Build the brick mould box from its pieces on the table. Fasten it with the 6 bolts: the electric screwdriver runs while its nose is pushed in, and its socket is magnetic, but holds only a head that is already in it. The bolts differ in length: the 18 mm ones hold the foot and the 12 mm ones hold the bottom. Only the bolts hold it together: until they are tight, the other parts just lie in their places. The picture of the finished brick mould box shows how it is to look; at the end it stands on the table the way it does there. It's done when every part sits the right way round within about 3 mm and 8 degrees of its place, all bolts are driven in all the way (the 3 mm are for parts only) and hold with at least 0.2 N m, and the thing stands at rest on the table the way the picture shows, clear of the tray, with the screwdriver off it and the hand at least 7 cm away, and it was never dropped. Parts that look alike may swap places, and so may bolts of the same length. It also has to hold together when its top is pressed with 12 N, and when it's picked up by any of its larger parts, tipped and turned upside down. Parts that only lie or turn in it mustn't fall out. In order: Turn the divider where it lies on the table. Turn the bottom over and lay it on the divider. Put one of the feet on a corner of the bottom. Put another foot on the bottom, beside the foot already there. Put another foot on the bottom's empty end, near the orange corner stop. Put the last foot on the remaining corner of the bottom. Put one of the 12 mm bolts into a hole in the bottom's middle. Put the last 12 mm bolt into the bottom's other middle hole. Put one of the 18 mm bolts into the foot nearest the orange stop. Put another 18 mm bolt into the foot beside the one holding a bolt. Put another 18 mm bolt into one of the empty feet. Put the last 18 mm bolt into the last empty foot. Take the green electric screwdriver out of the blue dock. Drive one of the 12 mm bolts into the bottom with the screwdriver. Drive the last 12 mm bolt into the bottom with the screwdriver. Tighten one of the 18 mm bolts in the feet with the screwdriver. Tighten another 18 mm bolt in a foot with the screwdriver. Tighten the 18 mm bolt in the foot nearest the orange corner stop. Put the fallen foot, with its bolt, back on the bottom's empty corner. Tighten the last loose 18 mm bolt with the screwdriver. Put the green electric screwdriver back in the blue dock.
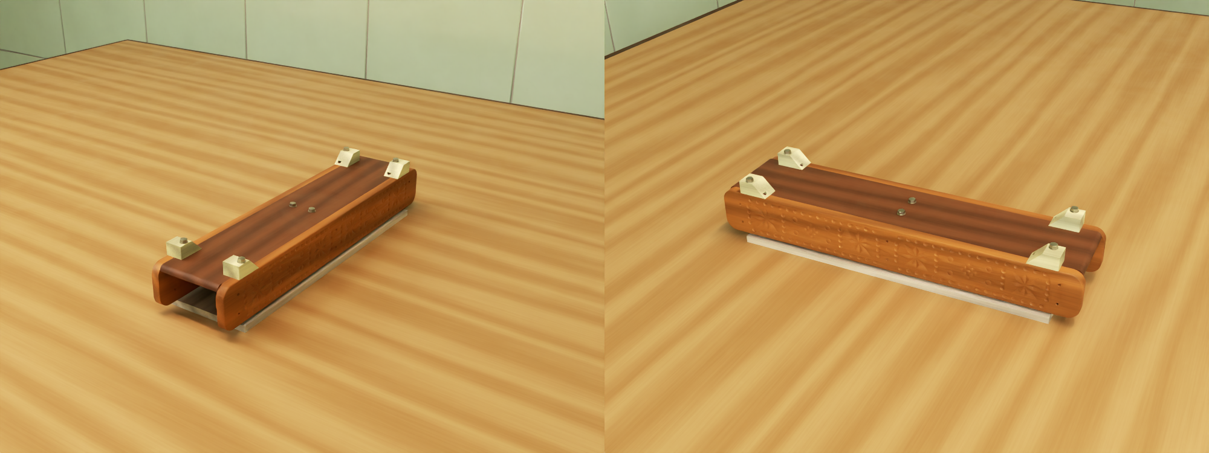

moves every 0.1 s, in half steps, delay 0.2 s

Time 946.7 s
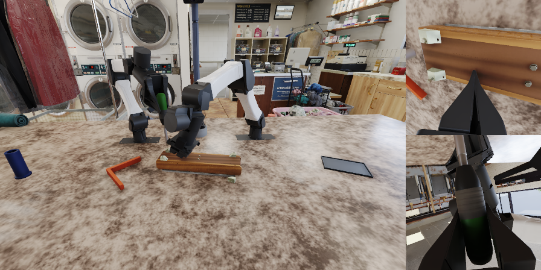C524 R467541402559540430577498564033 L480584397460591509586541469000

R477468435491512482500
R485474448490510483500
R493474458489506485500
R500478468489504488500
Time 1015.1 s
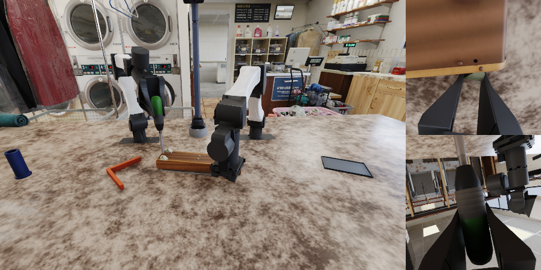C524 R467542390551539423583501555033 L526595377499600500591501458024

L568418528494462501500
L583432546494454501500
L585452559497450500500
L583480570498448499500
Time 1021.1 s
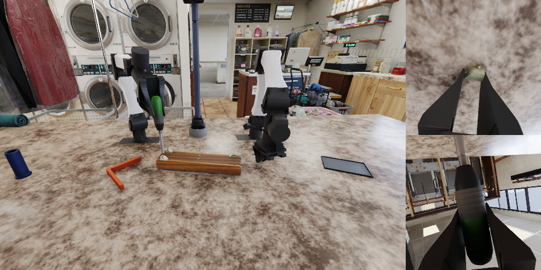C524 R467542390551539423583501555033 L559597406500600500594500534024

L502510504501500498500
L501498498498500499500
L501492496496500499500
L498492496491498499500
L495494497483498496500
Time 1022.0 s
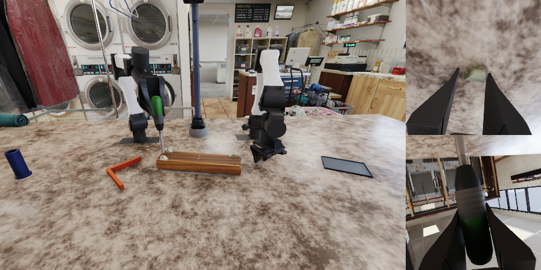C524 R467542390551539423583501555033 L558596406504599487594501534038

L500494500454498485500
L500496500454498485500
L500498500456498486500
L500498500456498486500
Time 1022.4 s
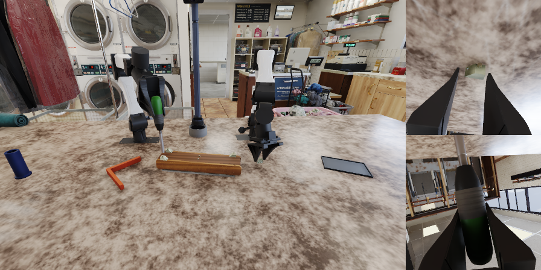C524 R467542390551539423583501555033 L558595406513591461594501534038

L499500502459498489500
L500500500467498492500
L501500498476498493500
L500498500483498496500
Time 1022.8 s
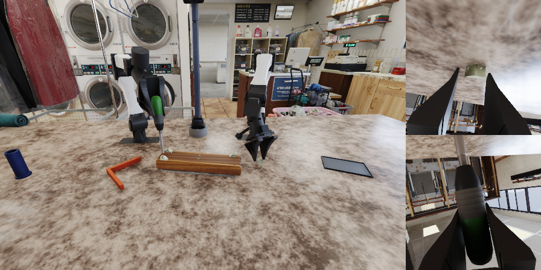C524 R467542390551539423583501555033 L558595406519579442594502533038

hold
hold
hold
hold
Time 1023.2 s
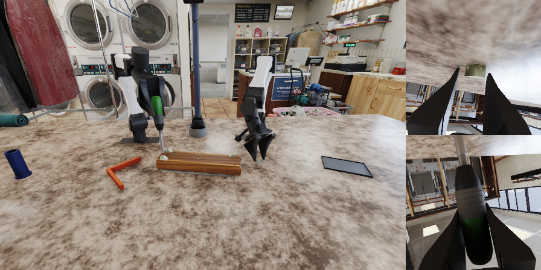C524 R467542390551539423583501555033 L558595406521573435594503534038

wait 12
L500500497
hold
hold
L500502500497500500500
hold
hold
hold
hold
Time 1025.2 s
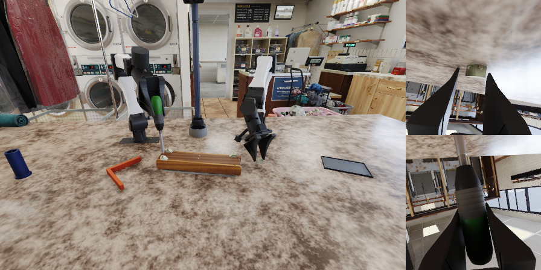C524 R467542390551539423583501555033 L558595405521573435594503534038

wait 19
L502504501500500500500
L503510502503500500500
L503514502
L506514502504502498503
hold
L503508502501500498495
hold
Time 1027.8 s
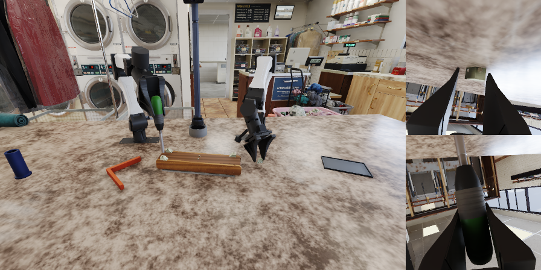C524 R467542390551539423583501555033 L558596405521574436594502534041

L503508502500500500496
L503506502
hold
L502506504500500500488
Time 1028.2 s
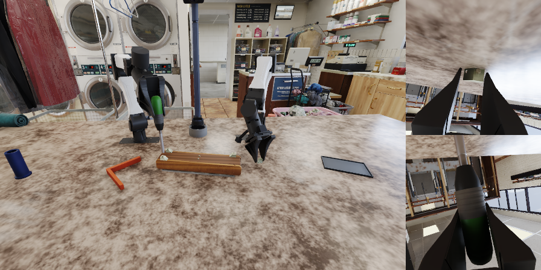C524 R467542390551539423583501555033 L559596405521574436594502534032

L503506502
hold
L502506504
L502506504503500500495
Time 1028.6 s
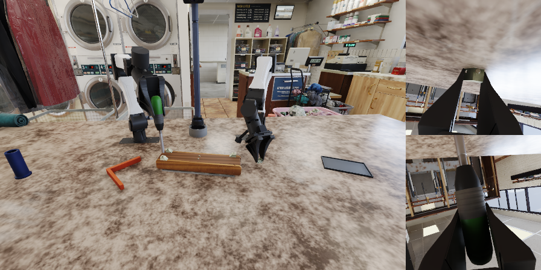C524 R467542390551539423583501555033 L559596405521573435594502534024

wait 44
L502504504
L500496503500500500500
L499490502
L502488501504500501500
L501488498508500503500
L497488493515502506500
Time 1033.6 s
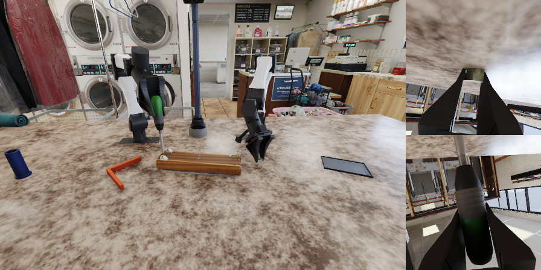C524 R467542390551539423583501555033 L559596406521574437594501534024

L499492494521500508500
L500494497529500511500
L500494500535502512500
L500494497540502513500
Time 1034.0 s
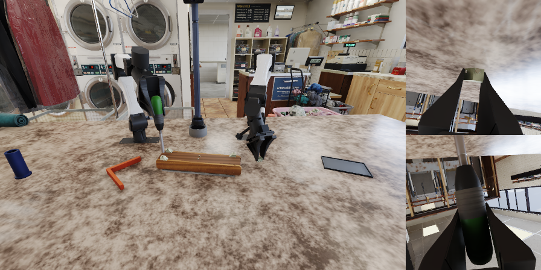C524 R467542390551539423583501555033 L559595406518583446594502534024

L500496497543500515500
L500498500547500516500
L502498501549500517500
L500498500549502517500
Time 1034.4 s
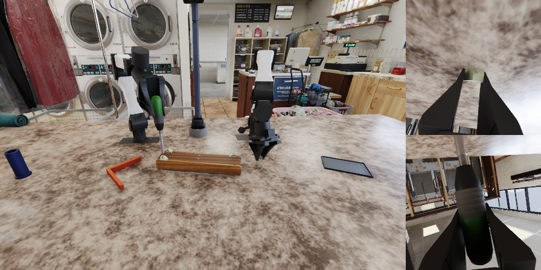C524 R467542390551539423583501555033 L559594406509595471594502534024

L500500500551502518500
L501500498549500517500
L503500500547500516500
L502500501543500515500
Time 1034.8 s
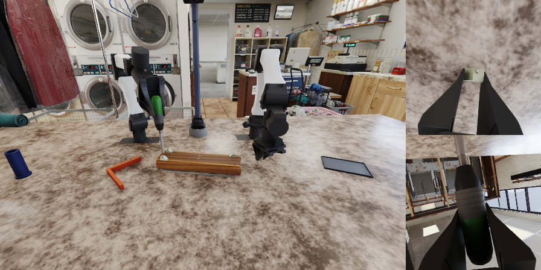C524 R467542390551539423583501555033 L559594406498600503594501534024

L500502500540500516500
L499502502534500514500
L500502500529500511500
L499502502523500509500
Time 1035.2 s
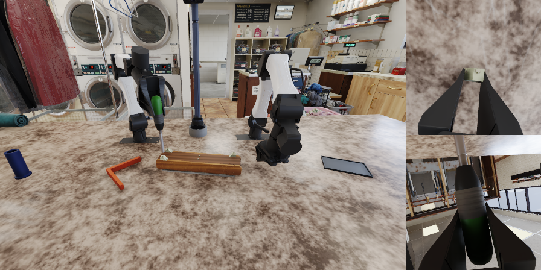C524 R467542390551539423583501555033 L559595406489595528594501534024

L500502500514500508500
L500500500508500506500
hold
hold
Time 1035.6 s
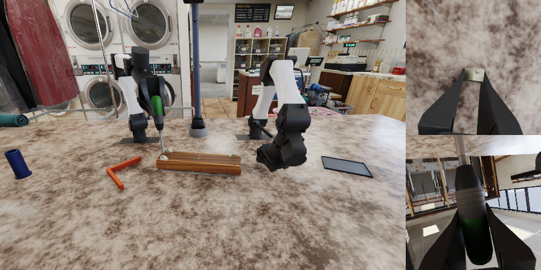C524 R467542390551539423583501555033 L559595406486592537594501534024

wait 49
L501504498
L503508495500500500500
L504512491
L505514489
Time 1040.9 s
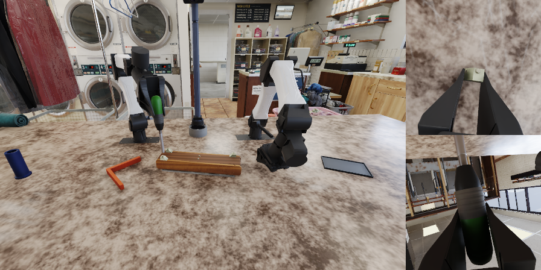C524 R467541390551539423583501555033 L559595406485592537594501534024

L505514489
L505512489498502499500
L505512489
L505512489
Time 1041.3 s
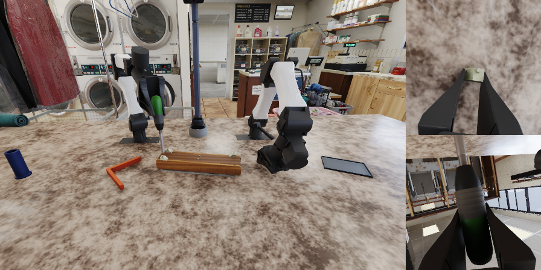C524 R467541390551539423583501555033 L559597405486591538594500535024

L504510488
L504512488
hold
hold
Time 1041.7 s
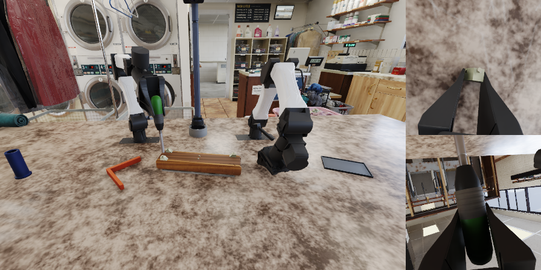C524 R467541390551539423583501555033 L559597405486591538594500534024

hold
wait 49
L505512489497500500515
L504512491
L505510493498502499509
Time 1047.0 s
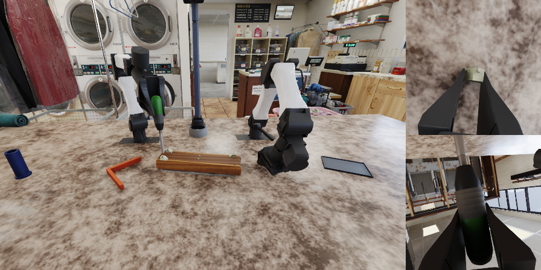C524 R467541390551539423583501555033 L559597405486591538594500534024

L503510495
hold
hold
L503508495500502500504
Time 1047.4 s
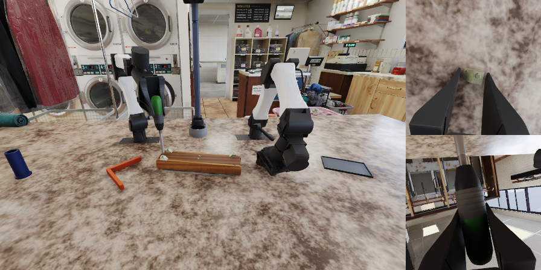C524 R467541390551539423583501555033 L559597405486591538594500534034

L505498496498502499500
L506486499
L503480500
L502474497
L503466492494500501500
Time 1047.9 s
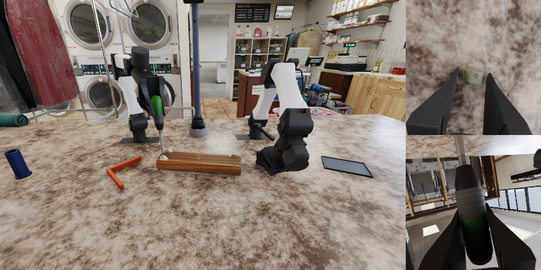C524 R467541390551539423583501555033 L560596405486591539594499534038

L500460493493504500500
L498458496491516503500
L497460498488530504500
L496472499484548506500
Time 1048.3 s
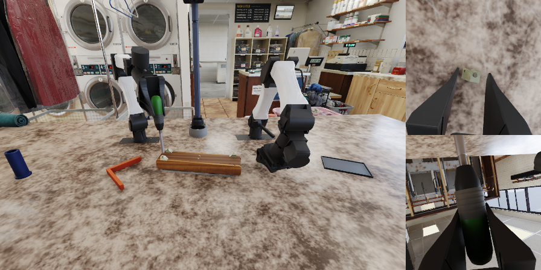C524 R467541390551539423583501555033 L559593405486591539594500534038

L498482499480562508500
L503488500477568508500
L504492501477568508500
L504494501480570508500
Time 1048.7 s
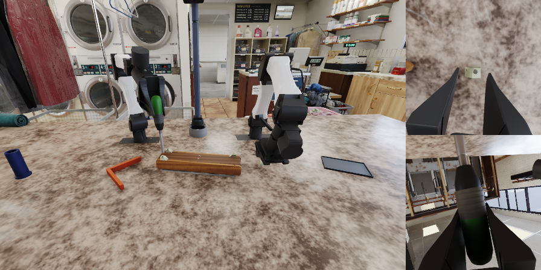C524 R467541390551539423583501555033 L559588405493594533600506502038

L504496498480570508500
L504496498480568508500
L503496500477568508500
L504494498477568508500
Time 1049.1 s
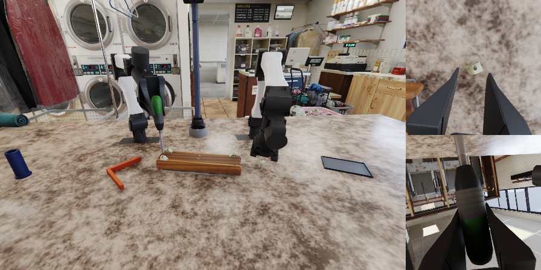C524 R467541390551539423583501555033 L560588405500597522590510458038

L502494497480566508500
L502494497481562506500
L502496497482556505500
L501498498485548504500
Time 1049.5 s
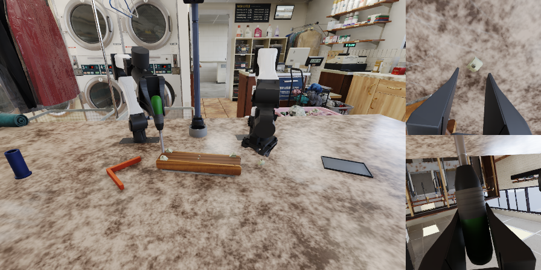C524 R467541390551539423583501555033 L560587405501600510564507424038

L500500497488540504500
L500504497490530500500
L498506499493520500500
L497504500494512501500
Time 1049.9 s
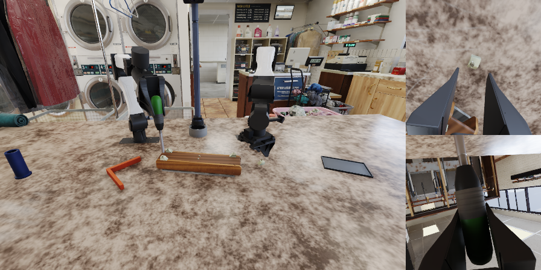C524 R467541390551539423583501555033 L560587404499600501540502408038

hold
hold
hold
hold
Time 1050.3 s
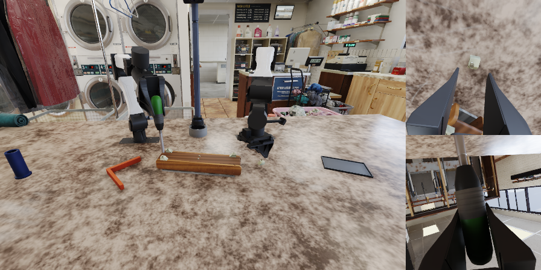C524 R467541390551539423583501555033 L560588404499600500534500406038

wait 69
L501502498497502500503
L500516500500502500500
L502530501503502500494
L502536501504502501500
L500540503504502501497
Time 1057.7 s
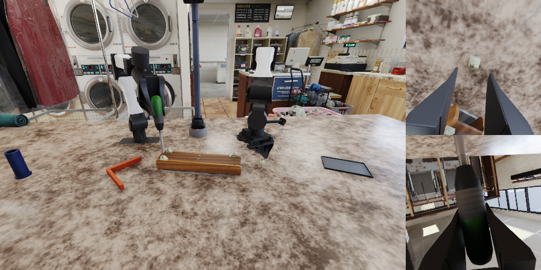C524 R467541390551539423583501555033 L560590404499600499534500406040

L502536504
L503530502502502501495
L502524501
L500520503
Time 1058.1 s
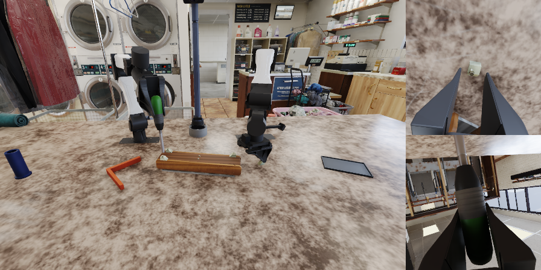C524 R467541390551539423583501555033 L560595404499600500534501406032

hold
L502510504
L502508504503500500484
hold
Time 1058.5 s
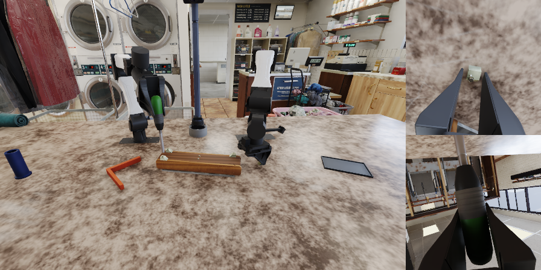C524 R467541390551539423583501555033 L560597404499600500533500406027

hold
hold
L500508503503500500496
hold
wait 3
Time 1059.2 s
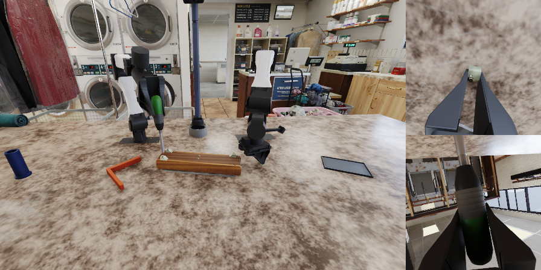C524 R467541390551539423583501555033 L560597404499600500533500406015

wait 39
L499502502502502501500
L493484495500504500500
L485464487497506500500
L477452474498510499500
L468448465500516497500
L458448456500524497500
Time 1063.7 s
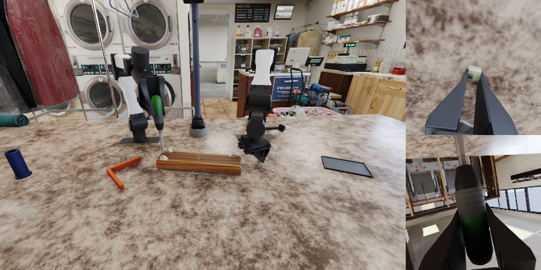C524 R467541390551539423583501555033 L558593403499600500531501405015

L447454451500530497500
L436462448502532497500
L429470451502532497500
L428474457500534497500
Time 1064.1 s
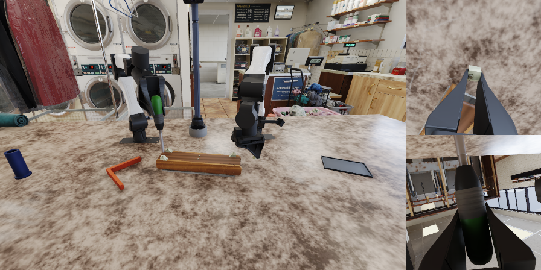C524 R467541390551539423583501555033 L549584394500600500515500401015

L431478466500532497500
L437490475503528500500
L445502481502522501500
L454510485500516503500
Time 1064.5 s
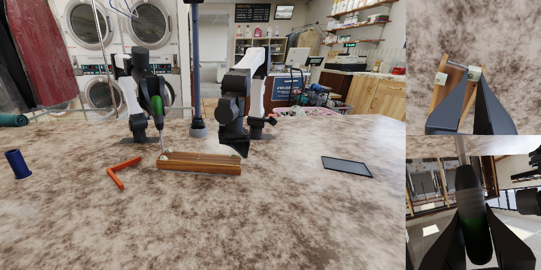C524 R467541390551539423583501555033 L536579387500600500496500400015

L465514490502512501500
L478520497502510501500
L486522502503508500500
L491520503
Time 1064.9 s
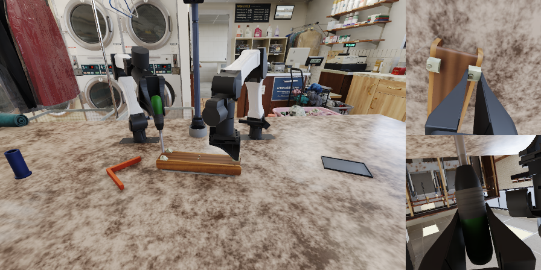C524 R467541390551539423583501555033 L530581386499600500488500401015

hold
L495516504504504501500
hold
hold
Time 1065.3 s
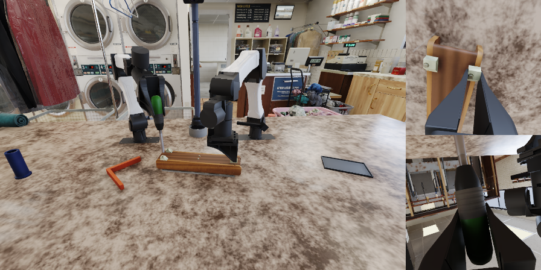C524 R467541390551539423583501555033 L529582385499600500487499401015

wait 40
L498514503
L493516503503504500500
L493518503
L495516504
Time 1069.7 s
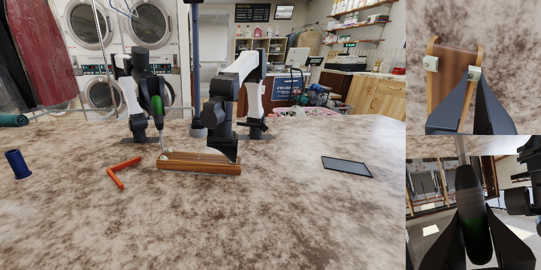C524 R467541390551539423583501555033 L529583385498600500486500401015

L497516505
L495516504
L495516504
L496514502
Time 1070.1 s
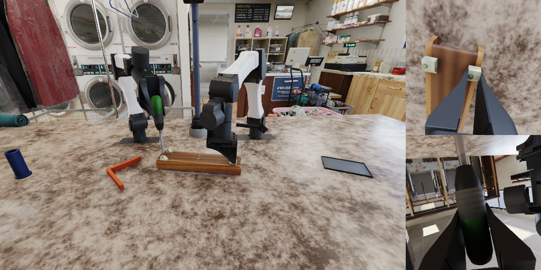C524 R467541390551539423583501555033 L528584386498600500486500401015

L496516502
L495518504
L496516502502502501500
L495512497
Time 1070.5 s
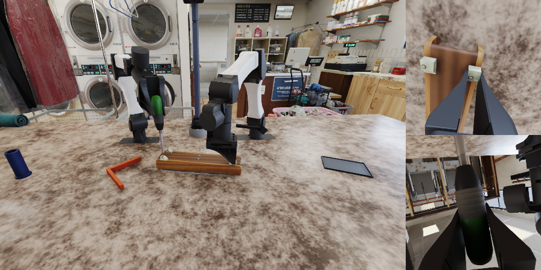C524 R467541390551539423583501555033 L528585385498600500486500401015

L495508497
L495508497
L497504498
L496500499498502503500
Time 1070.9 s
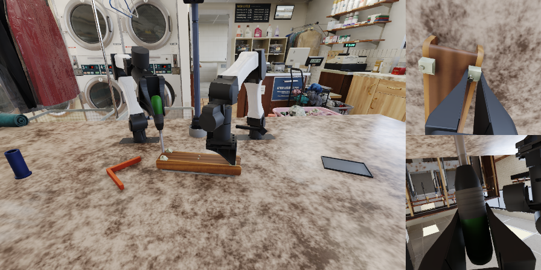C524 R467541390551539423583501555033 L528585385498600500486500401015

L494500501
L495504504
L495506504
hold
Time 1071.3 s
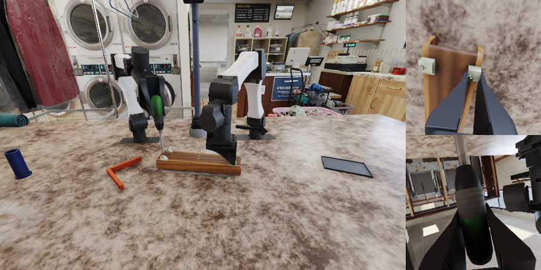C524 R467541390551539423583501555033 L528585385498600500486499401015

hold
hold
hold
hold
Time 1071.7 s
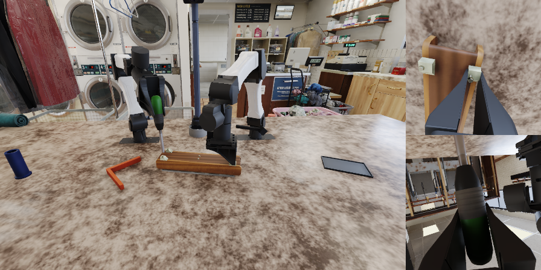C524 R467541390551539423583501555033 L528585385497600499486499401015

hold
hold
hold
hold
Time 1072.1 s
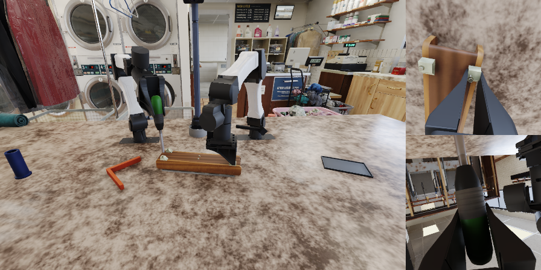C524 R467541390551539423583501555033 L528585385497600499486499401015

hold
hold
hold
hold
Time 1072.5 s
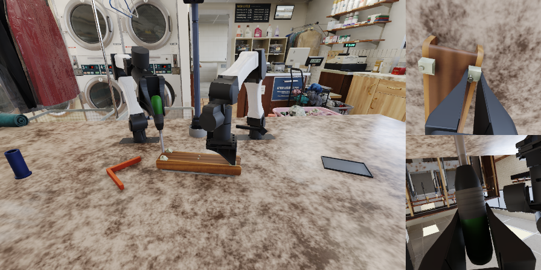C524 R467541390551539423583501555033 L528585385497600499486499401015

hold
hold
hold
hold
